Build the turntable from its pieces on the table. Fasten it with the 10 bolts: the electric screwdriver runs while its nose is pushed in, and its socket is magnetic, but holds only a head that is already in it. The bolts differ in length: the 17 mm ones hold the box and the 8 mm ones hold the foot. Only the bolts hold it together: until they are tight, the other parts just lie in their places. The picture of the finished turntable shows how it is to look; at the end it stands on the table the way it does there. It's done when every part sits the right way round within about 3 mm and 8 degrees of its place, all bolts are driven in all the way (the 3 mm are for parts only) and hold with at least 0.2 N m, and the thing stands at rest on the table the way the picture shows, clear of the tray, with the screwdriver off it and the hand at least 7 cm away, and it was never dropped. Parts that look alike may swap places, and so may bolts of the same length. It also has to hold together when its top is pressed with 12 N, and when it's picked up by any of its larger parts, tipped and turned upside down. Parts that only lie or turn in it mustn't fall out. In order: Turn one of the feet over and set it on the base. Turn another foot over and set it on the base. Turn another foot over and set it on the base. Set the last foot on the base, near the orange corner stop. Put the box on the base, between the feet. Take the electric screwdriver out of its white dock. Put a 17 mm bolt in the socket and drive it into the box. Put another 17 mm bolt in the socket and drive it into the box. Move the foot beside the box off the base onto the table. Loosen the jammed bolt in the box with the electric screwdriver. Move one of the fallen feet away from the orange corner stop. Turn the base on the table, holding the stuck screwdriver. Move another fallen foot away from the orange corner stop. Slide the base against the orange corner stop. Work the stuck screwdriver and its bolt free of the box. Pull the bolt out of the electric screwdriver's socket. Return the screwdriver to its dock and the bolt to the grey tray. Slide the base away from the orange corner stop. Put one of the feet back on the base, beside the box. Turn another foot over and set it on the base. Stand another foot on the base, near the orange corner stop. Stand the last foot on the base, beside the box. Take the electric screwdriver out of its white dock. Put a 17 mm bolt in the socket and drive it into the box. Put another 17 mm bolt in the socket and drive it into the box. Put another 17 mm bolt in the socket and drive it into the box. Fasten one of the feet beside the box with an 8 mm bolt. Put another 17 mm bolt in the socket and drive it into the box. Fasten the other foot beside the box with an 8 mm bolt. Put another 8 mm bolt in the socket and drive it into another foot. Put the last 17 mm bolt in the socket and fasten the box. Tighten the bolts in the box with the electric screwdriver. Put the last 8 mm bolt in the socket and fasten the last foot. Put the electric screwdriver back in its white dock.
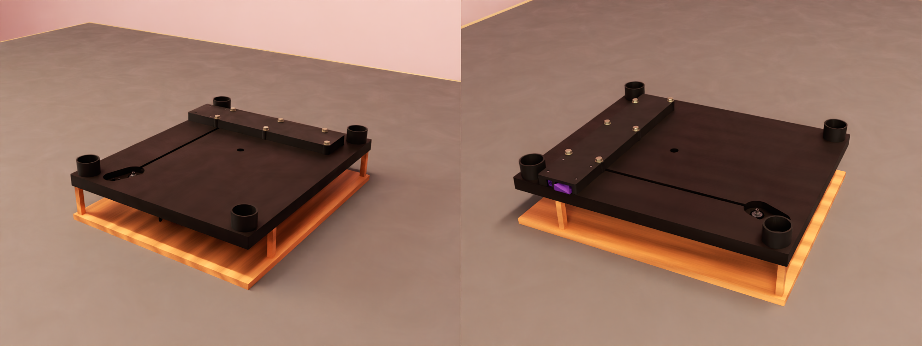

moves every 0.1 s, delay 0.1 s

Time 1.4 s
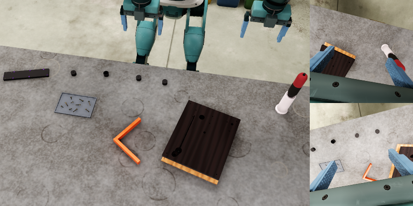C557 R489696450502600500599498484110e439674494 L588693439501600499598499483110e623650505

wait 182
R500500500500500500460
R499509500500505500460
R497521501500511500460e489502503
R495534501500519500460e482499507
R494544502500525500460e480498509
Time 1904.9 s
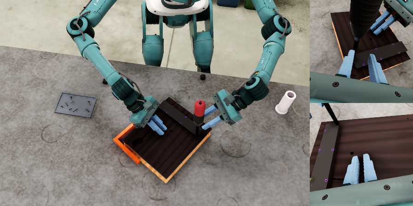C557 R509753383562567460449497414011e433710464 L540740381424561477470499595030e612709464

L491508489
L491508489500500501500
L493507491500500501500
L494507494
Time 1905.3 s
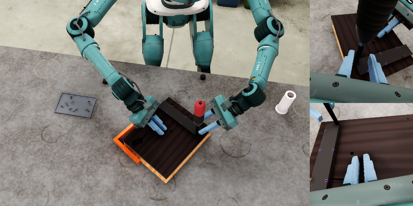C557 R509753383562567460449497414011e433710464 L537743377422559478471499596030e604709462

L495505496
hold
hold
L501501499500500500470
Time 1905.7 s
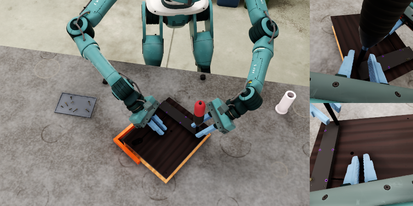C557 R509753383562567460449497414011e433710464 L535744376422559478471499596030e602709462

hold
L500501499
hold
hold
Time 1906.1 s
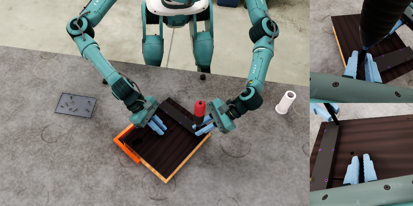C557 R509753383562567460449497414011e433710464 L536744376422558477471499596013e602709462

hold
hold
hold
hold
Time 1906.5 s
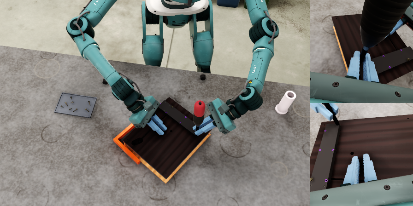C557 R509753383562567460449497414011e433710464 L536744375422559477471499596009e602709462

hold
hold
hold
hold
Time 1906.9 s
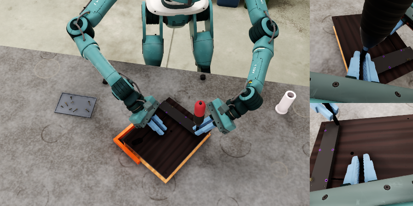C557 R509753383562567460449497414011e433710464 L536744375422559477471500596009e602709462

hold
hold
hold
hold
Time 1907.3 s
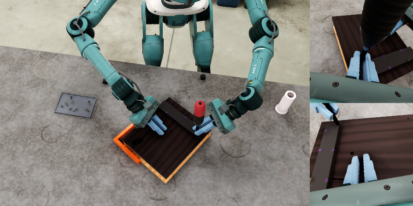C557 R509753383562567460449497414011e433710464 L536744375422559477471499596009e602709462

hold
hold
L500501500501496501500
L501501500501491500500
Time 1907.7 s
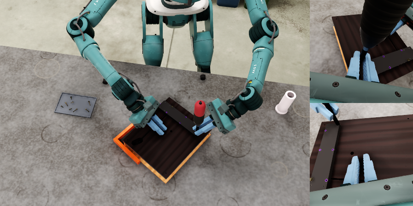C557 R509753383562567460449497414011e433710464 L536744375423559476470499595009e603709462

L502501500501487500500
L502501499501484500500
L502502499501481501500
L502502499501479501500
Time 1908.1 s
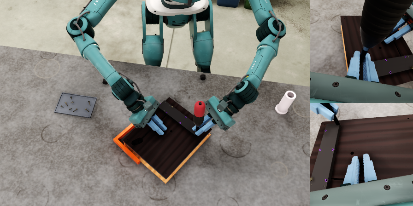C557 R509753383562567460449497414011e433710464 L536744375429559462453500588010e611710464

L502503500502478501500e514488502
L502503500502478501500
L502504500503477501500
L502504500503476501500
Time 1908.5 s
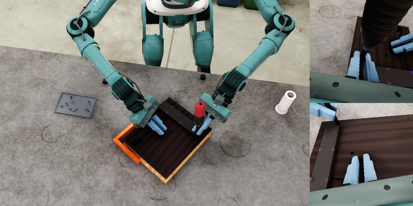C557 R509753383562567460449497414011e433710464 L537744374448559438424502565010e616704464

L502503499502475502500
L502503499502474502500
L502503499502474502500
L502502499501476503500
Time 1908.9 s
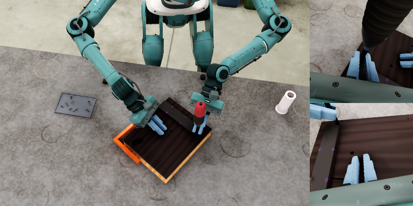C557 R509753383562567460449497414011e433710464 L539744374475559423406502533010e610708463

L502502499501478503500
L502503499501480502500e478497494
L502503499501482502500e479490494
L502502499501484503500e481488495
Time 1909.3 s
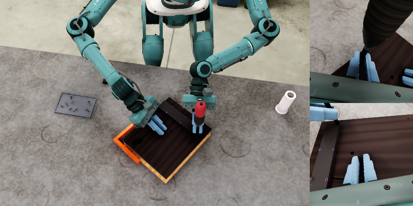C557 R509753383562567460449497414011e433710464 L540744374500558419400502501010e599707461

L502502499501488503500
hold
hold
hold
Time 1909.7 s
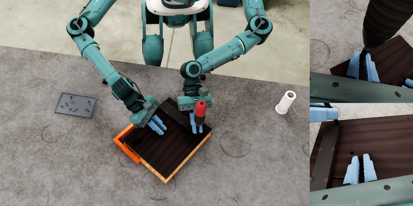C557 R509753383562567460449497414011e433710464 L540744375510559420401501488010e595705460

hold
hold
hold
hold
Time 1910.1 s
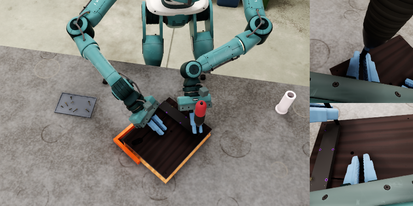C557 R509753383562567460449497414011e433710464 L540744375510559420401501488010e595705460

hold
hold
hold
hold
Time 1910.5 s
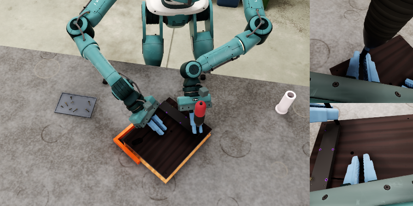C557 R509753383562567460449497414011e433710464 L540744375511559420401502488011e595705460

hold
hold
hold
hold
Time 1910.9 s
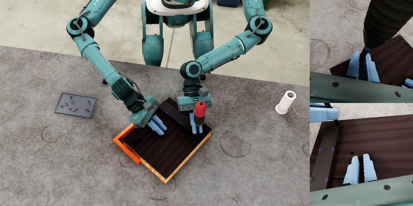C557 R509753383562567460449497414011e433710464 L540744375511559420401502488010e595705460

hold
hold
hold
hold
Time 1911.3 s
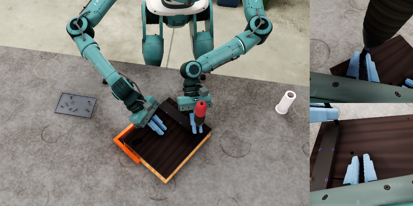C557 R509753383562567460449497414011e433710464 L540744375511559420401501488010e595705460

hold
hold
hold
hold
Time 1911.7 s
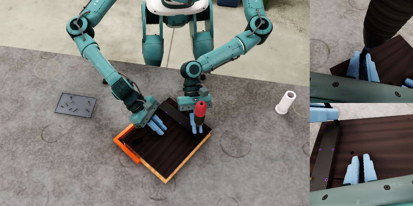C557 R509753383562567460449497414011e433710464 L540744375510559420401501488010e595705460

hold
hold
hold
hold
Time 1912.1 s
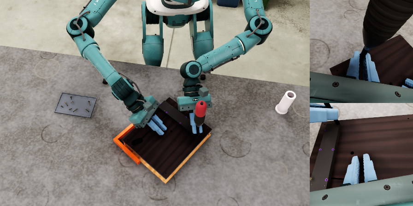C557 R509753383562567460449497414011e433710464 L540744375510559420401501488010e595705460

hold
hold
hold
hold
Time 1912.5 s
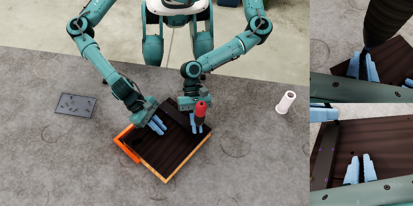C557 R509753383562567460449497414011e433710464 L540744375510559420401501488011e595705460

hold
hold
hold
hold
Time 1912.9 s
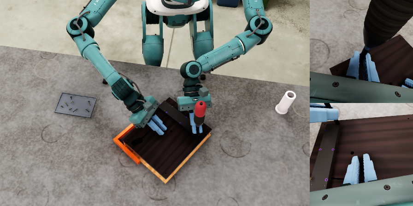C557 R509753383562567460449497414011e433710464 L540744375511559420401502488010e595705460

hold
hold
hold
hold
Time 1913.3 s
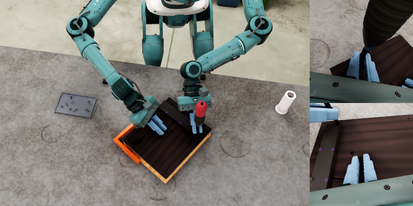C557 R509753383562567460449497414011e433710464 L540744375510559420401501488010e595705460

hold
hold
hold
hold
